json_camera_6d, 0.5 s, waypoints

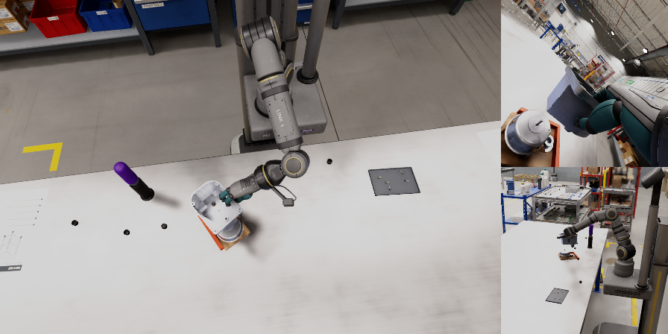R -54 97 761, -39 49 78, -89 3 -46, 2, tips 13 32 104, 18 46 105, 4 48 104. Base. Camera 870, -4 -46 -89
{"arm": {"position": [-0.054, 0.097, 0.761], "rotation": [0.246, 0.869, -0.429, -0.889, 0.026, -0.456], "gripper": 0.002, "thumb": [0.013, 0.032, 0.104], "index": [0.018, 0.046, 0.105], "middle": [0.004, 0.048, 0.104]}, "base": [0.000, 0.000, 0.000]}

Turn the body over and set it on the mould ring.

{"arm": {"position": [-0.054, 0.096, 0.759], "rotation": [0.246, 0.869, -0.430, -0.888, 0.024, -0.460], "gripper": 0.000, "thumb": [0.016, 0.044, 0.100], "index": [0.018, 0.039, 0.102], "middle": [0.004, 0.044, 0.103]}, "base": [0.000, 0.000, 0.000]}
